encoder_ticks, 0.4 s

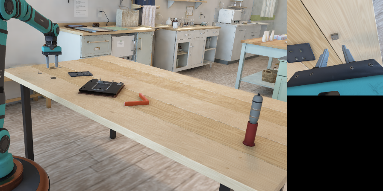R joints -35 9 102 0 69 -39, 611 379 837, 0 0 -100, -96 28 0, 44. Base. Camera -365 -1248 1297, 72 62 -32, 67 -74 7
1655,2151,3210,2049,2831,1603,44,0,0,2048

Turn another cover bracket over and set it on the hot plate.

1653,2152,3213,2048,2826,1609,42,0,0,2048
